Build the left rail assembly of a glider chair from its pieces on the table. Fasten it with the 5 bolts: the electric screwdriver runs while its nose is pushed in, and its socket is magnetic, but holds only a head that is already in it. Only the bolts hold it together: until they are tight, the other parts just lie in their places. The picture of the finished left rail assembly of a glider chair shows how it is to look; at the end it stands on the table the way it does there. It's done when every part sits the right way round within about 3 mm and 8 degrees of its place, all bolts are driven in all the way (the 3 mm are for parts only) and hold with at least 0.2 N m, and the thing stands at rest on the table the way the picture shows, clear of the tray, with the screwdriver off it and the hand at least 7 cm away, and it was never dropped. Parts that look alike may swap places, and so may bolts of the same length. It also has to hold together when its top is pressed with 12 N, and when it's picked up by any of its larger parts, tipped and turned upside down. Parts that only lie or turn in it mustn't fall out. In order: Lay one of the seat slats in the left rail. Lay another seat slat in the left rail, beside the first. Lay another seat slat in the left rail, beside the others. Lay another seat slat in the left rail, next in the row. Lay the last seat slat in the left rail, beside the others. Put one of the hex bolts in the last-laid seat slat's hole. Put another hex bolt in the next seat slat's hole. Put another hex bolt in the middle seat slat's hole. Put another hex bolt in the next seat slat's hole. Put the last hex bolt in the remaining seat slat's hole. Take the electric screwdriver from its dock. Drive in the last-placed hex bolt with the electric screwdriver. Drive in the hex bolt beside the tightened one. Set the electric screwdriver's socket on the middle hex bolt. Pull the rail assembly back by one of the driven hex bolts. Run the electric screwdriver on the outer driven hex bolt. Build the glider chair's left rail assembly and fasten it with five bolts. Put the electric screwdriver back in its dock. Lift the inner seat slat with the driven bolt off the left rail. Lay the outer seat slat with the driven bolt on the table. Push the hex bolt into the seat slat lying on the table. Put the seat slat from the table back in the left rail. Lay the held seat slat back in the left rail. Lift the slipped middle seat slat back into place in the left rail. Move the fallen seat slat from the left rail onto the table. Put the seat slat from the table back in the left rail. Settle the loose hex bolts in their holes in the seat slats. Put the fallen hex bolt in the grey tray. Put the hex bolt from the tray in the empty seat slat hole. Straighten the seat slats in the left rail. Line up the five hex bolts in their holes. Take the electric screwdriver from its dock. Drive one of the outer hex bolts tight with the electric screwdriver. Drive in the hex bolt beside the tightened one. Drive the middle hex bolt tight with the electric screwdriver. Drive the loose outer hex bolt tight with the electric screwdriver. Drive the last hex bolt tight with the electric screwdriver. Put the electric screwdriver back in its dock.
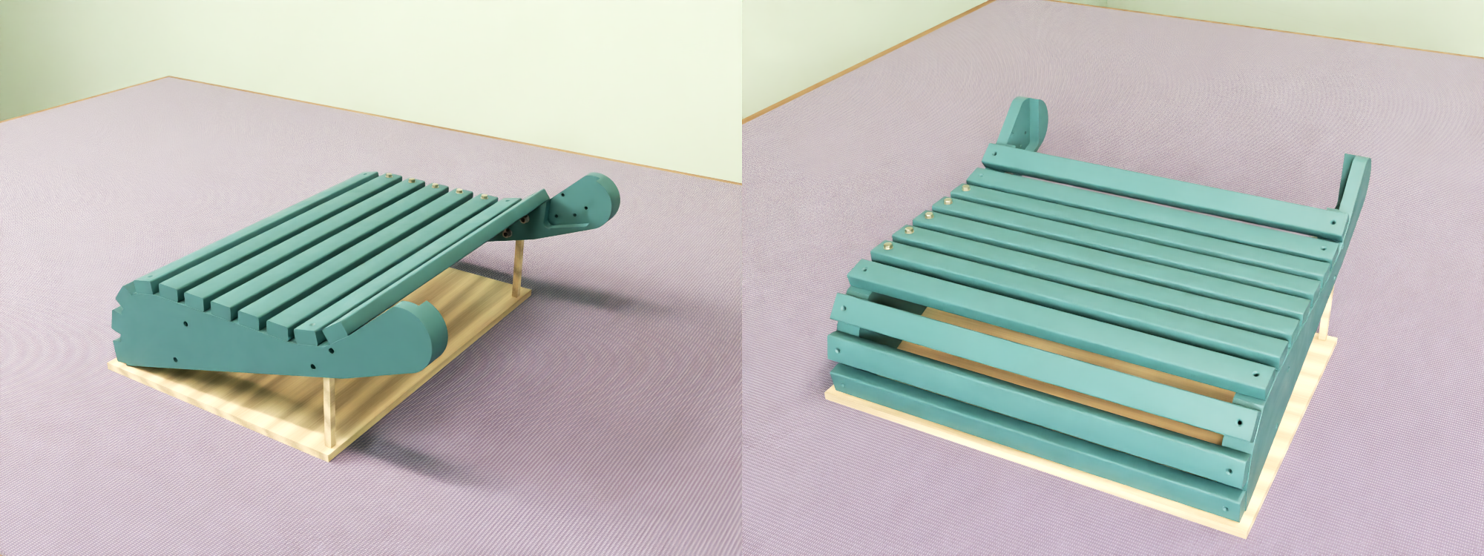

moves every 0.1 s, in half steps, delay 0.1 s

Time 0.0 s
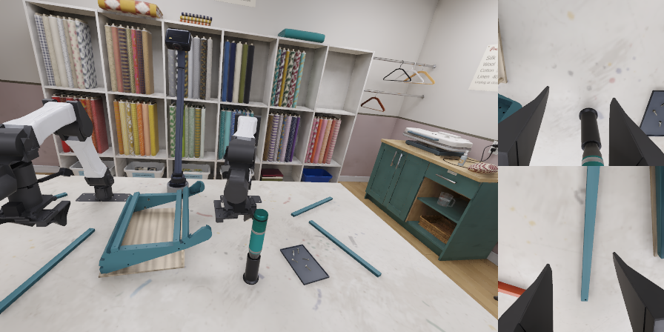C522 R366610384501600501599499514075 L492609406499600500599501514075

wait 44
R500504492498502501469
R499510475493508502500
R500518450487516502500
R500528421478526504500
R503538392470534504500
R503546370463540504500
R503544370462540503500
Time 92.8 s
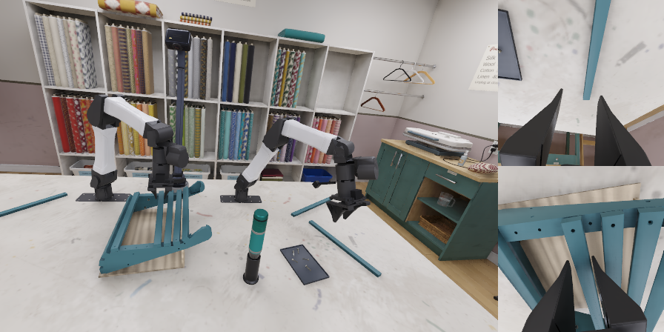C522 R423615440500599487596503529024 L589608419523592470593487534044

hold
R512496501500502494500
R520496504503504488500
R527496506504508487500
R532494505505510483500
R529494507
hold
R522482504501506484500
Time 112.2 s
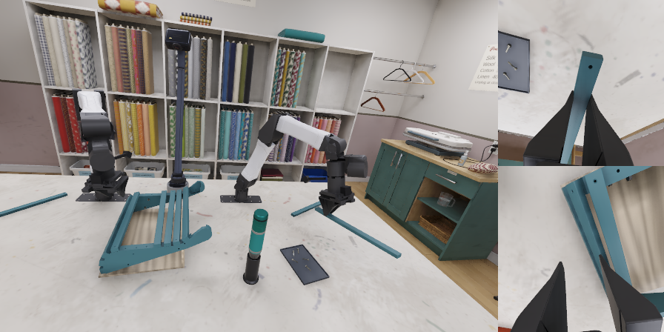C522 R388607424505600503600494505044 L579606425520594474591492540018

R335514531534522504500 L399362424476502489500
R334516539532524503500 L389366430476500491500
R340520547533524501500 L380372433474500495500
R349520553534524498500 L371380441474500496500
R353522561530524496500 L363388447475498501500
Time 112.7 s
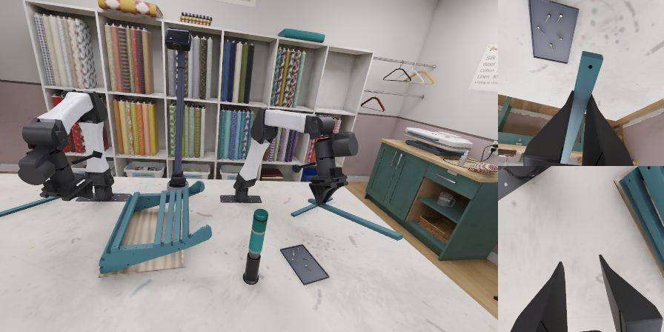C522 R361611426506598519599498483044 L562588410522590462593492535018

R358524564526524495500 L359396456476498505500
R357530566522522496500 L352402465476496510500
R360534573518522495500 L346408469478496512500
R363534583514518496500 L340418476478494517500
R367536592511516497500 L337428481482494520500
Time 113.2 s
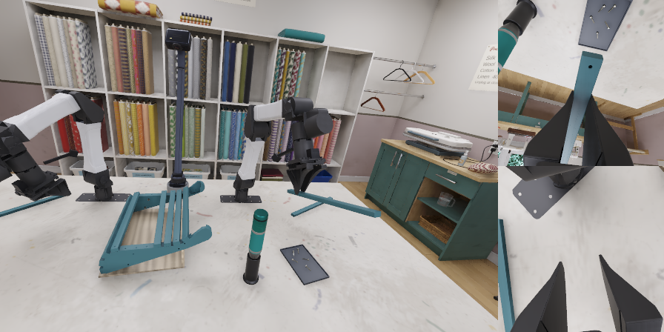C522 R338614435513595528593498462044 L539575401517586452595499532018

R369540603509514498500 L335440487485492523500
R377540612508512500500 L334456489491492524500
R386540617508508502500 L334478489498490527500
R400538612507504504500 L336500491507490525500
R420532595507500504500 L335522499515490525500
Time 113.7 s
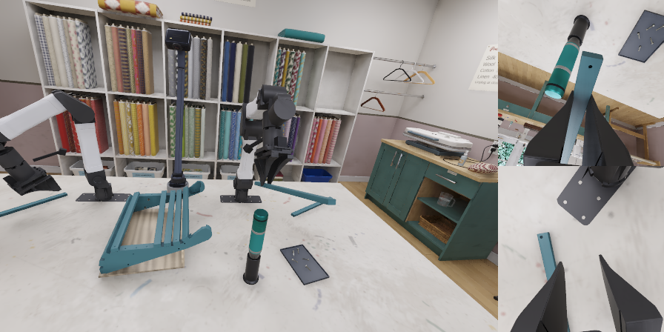C522 R318619451519594529585499447044 L511570397506586449595511529018

R439526574505496504500 L338538506520490523500
R459520548 L342550512525490520500
L345556517527490516500
L346560526527492514500
L349566533528492510500
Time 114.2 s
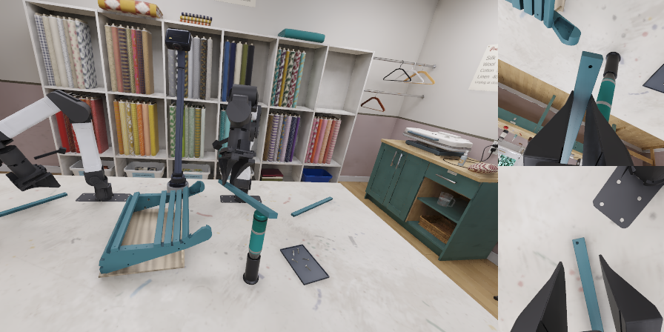C522 R310622461517594530584502446044 L483574398494590456593520529018

L349568539527492506500
L349568545527494502500
L353570553525494499500
R500508508 L359570563526496495500
L366572571525496493500
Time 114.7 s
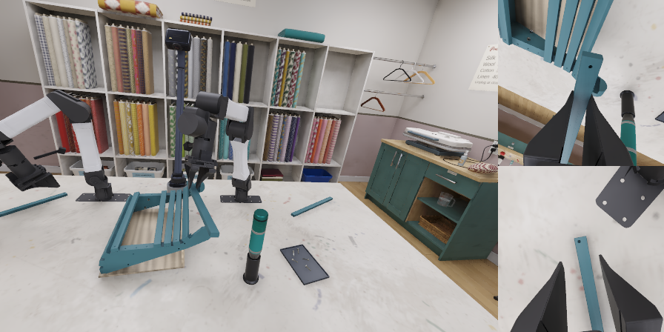C522 R309622461516594530585502447044 L457583405490594468593520529018

L375574576524496490500
L383576584523498486500
L392576591520500483500
L396578599518500480500
L401580604516502480500
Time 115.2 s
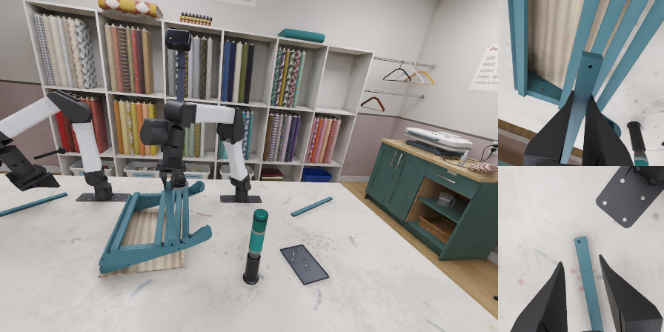C522 R309622461516594530585502447044 L435593419492598480595514527018

L406582606513504479500
L416582600510504480500
L433578585505502483500
L453568561
L470546533495496496500
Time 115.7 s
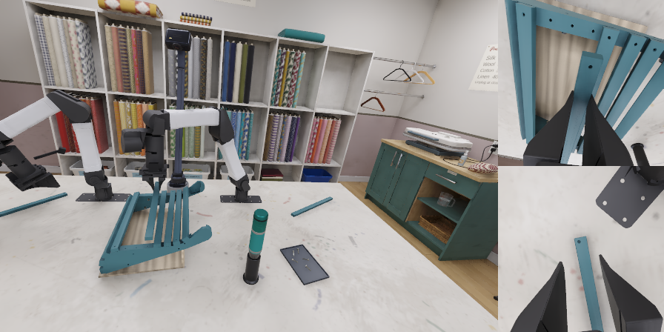C522 R309622461516594530585502447044 L420604437500599488598503521018

L483530509491494502500
L489520495490494505500
L493512490
hold
hold
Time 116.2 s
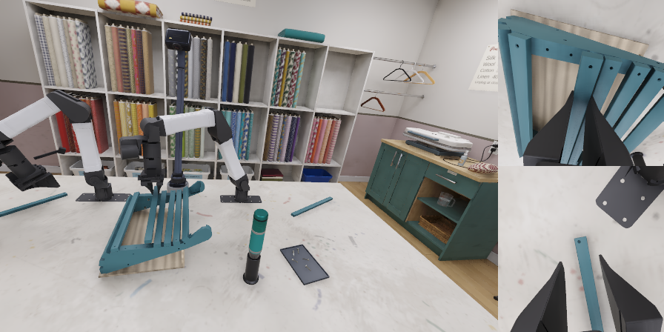C522 R309622461516594530585502447044 L417611441502599488598501522018

hold
hold
hold
hold
hold
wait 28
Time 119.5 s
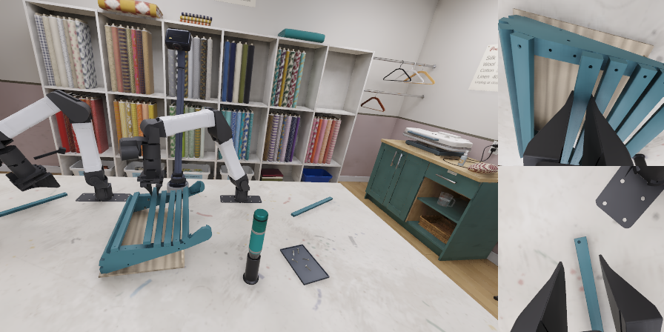C522 R309622461516594530585502447044 L417611440501599487598502522018

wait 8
L500492492494498500500
L501502490495500496500
L500508485495500494500
L500510485496500493500
L500510485
hold
hold
L499502489
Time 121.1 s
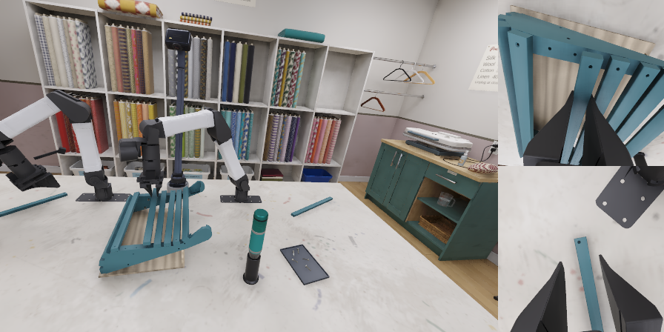C522 R309622462516594530585502447044 L417612439503599487598500522018

hold
L498500491497500497500
hold
L498502491
hold
hold
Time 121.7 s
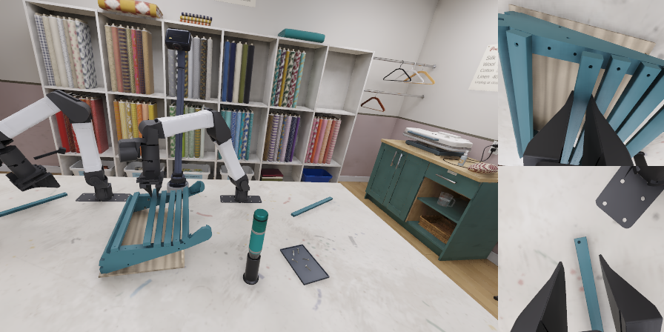C522 R309622462516594530585502447044 L417612439503599487598500522018

hold
hold
hold
hold
hold
hold
hold
hold
hold
hold
hold
hold
hold
hold
hold
hold
hold
hold
hold
hold
hold
hold
hold
hold
hold
hold
hold
hold
hold
hold
hold
L500500492496498499500
L500496492
hold
L502494492
hold
L502496492496498501500
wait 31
L500496494496498501509
L501494496498500501500
hold
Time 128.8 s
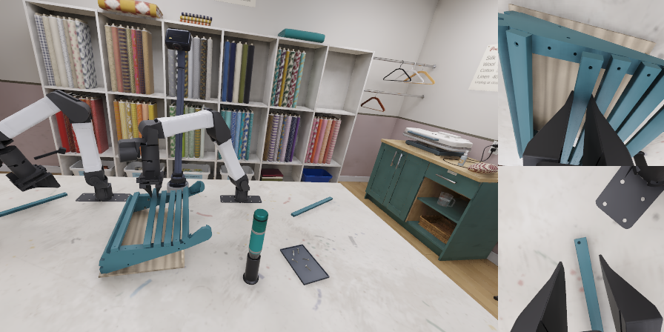C522 R309622462517594530585502447044 L417612439503599487597500522018

L501496498
L501502498500500500509
L501512498501500496500
L501520498504500495500
L501526498504500493500
L501530498
L499534498505500491500
L499530498
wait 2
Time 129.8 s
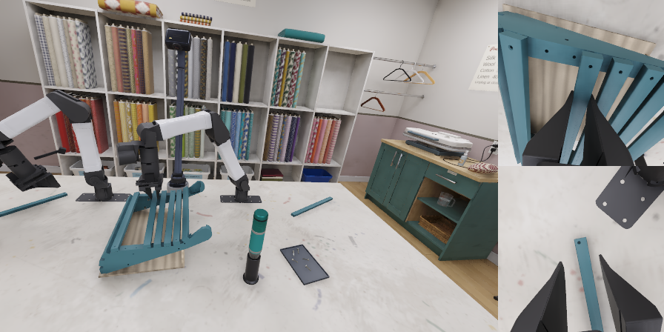C522 R309622462517594530585502447044 L417615439506599488597497522019

hold
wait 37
L499516496501500496514
L499508496501500498505
L499500498500500500500
L499496498
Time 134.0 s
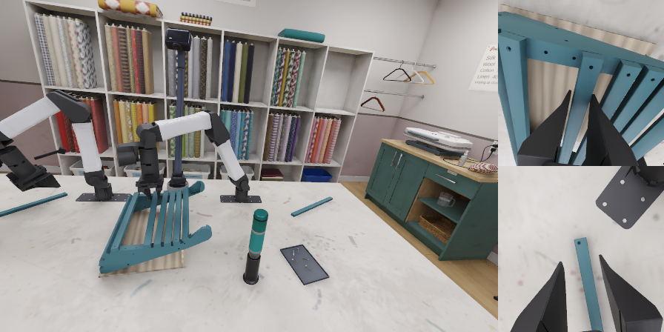C522 R309622462517594530585502447044 L417615439506599488597497522024

L501496498
L508496500499504496500
L516496501500506494500
L522496502501508490500
L528496504501510488500
hold
L520492502498508491500
L515476500496506499500
